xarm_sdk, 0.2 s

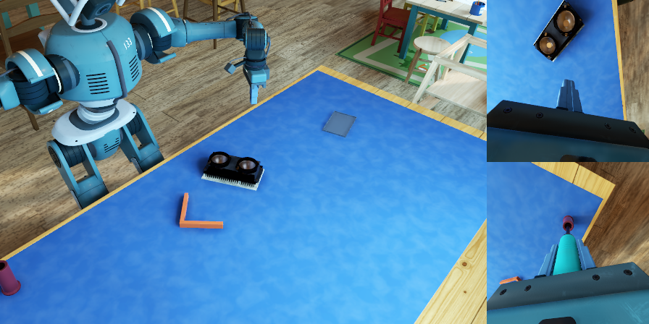R 307 -528 254, 1 -1 -100, -81 -59 0, 33. L 411 310 257, 0 0 -100, -83 55 0, 0. Base. Camera 1228 -628 1056, -51 56 -65, 73 68 2
right.set_servo_cartesian([307.5, -527.8, 254.4, 180.0, -0.5, -54.0])
right.set_gripper_position(256)
left.set_servo_cartesian([410.9, 310.3, 257.3, -179.8, 0.0, -123.4])
left.set_gripper_position(0)
base.move(0.0, 0.0, 0.0)

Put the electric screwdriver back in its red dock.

right.set_servo_cartesian([307.4, -527.9, 253.8, 180.0, -0.5, -54.0])
right.set_gripper_position(0)
left.set_servo_cartesian([410.8, 310.5, 257.3, -179.8, 0.0, -123.4])
base.move(0.0, 0.2, 0.0)
